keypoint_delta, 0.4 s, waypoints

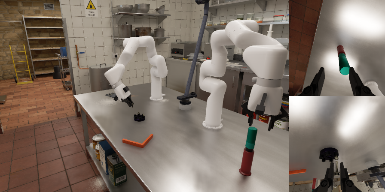R -114 479 1309, 55 82 -15, 44 -13 89, 13. L 443 330 660, 0 100 0, -78 0 63, 56. Camera 584, -1 31 95, 100 2 0

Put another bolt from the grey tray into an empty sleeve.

R515532472510489493496497471 L500500500
